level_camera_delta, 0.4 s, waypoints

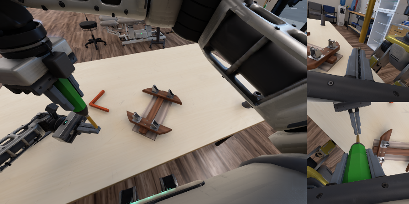R -198 202 178, 0 100 0, 10 0 99, 33. L -212 375 181, 99 0 -15, -15 0 -99, 2. Base. Head -15 50. Camera 519, 0 77 64, 100 0 0

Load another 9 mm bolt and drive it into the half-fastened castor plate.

R495508501500500500490 L500499500500500500498 B500500500
